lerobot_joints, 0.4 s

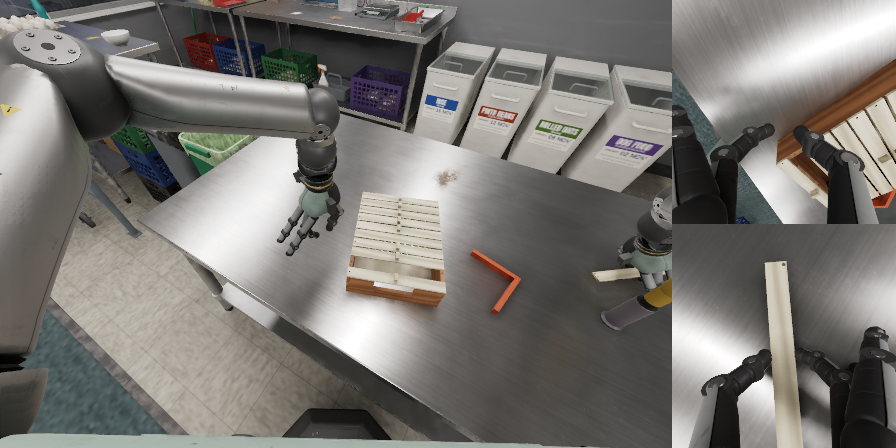R joints 86 60 -122 43 -55 -7 -106, 520 -799 22, 5 -52 -85, -99 -11 1, 23, tips 0 -22 145, 23 92 138, 0 18 147, -23 84 142. L joints 109 11 -116 88 -68 20 -69, 558 42 135, 0 -1 -100, 58 -81 1, 21, tips 0 20 145, 23 -103 129, 0 -19 147, -23 -103 129. Torso joints 674. Base. Camera 134 -2 638, 66 1 -75, 2 -100 0
{"right_j1.pos": 86.1, "right_j2.pos": 59.5, "right_j3.pos": -121.6, "right_j4.pos": 42.9, "right_j5.pos": -54.7, "right_j6.pos": -6.9, "right_j7.pos": -105.6, "right_grip.pos": 18, "right_thumb_x.pos": 0.0, "right_thumb_y.pos": -22.1, "right_thumb_z.pos": 144.8, "right_index_x.pos": 23.0, "right_index_y.pos": 91.7, "right_index_z.pos": 138.2, "right_middle_x.pos": 0.0, "right_middle_y.pos": 18.3, "right_middle_z.pos": 146.7, "right_ring_x.pos": -23.0, "right_ring_y.pos": 84.2, "right_ring_z.pos": 141.9, "left_j1.pos": 109.0, "left_j2.pos": 11.5, "left_j3.pos": -116.0, "left_j4.pos": 87.5, "left_j5.pos": -68.2, "left_j6.pos": 19.6, "left_j7.pos": -68.7, "left_grip.pos": 17, "left_thumb_x.pos": 0.0, "left_thumb_y.pos": 20.2, "left_thumb_z.pos": 144.8, "left_index_x.pos": 23.0, "left_index_y.pos": -102.6, "left_index_z.pos": 129.2, "left_middle_x.pos": 0.0, "left_middle_y.pos": -18.6, "left_middle_z.pos": 146.7, "left_ring_x.pos": -23.0, "left_ring_y.pos": -102.5, "left_ring_z.pos": 129.1, "t1.pos": 674.0, "forward.pos": 0.0, "left.pos": 0.0, "turn_left.pos": 0.0}

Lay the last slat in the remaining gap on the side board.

{"right_j1.pos": 91.8, "right_j2.pos": 62.1, "right_j3.pos": -120.1, "right_j4.pos": 48.0, "right_j5.pos": -57.9, "right_j6.pos": -7.2, "right_j7.pos": -107.4, "right_grip.pos": 6, "right_thumb_x.pos": 0.0, "right_thumb_y.pos": -16.3, "right_thumb_z.pos": 142.7, "right_index_x.pos": 23.0, "right_index_y.pos": 92.2, "right_index_z.pos": 138.1, "right_middle_x.pos": 0.0, "right_middle_y.pos": 10.0, "right_middle_z.pos": 143.5, "right_ring_x.pos": -23.0, "right_ring_y.pos": 82.0, "right_ring_z.pos": 143.1, "left_j1.pos": 107.1, "left_j2.pos": 22.4, "left_j3.pos": -110.7, "left_j4.pos": 95.7, "left_j5.pos": -63.1, "left_j6.pos": 17.5, "left_j7.pos": -62.3, "left_grip.pos": 17, "left_thumb_x.pos": 0.0, "left_thumb_y.pos": 19.8, "left_thumb_z.pos": 145.0, "left_index_x.pos": 23.0, "left_index_y.pos": -102.5, "left_index_z.pos": 129.3, "left_middle_x.pos": 0.0, "left_middle_y.pos": -19.0, "left_middle_z.pos": 146.8, "left_ring_x.pos": -23.0, "left_ring_y.pos": -102.8, "left_ring_z.pos": 129.6, "t1.pos": 674.0, "forward.pos": 0.0, "left.pos": 0.1, "turn_left.pos": 0.0}
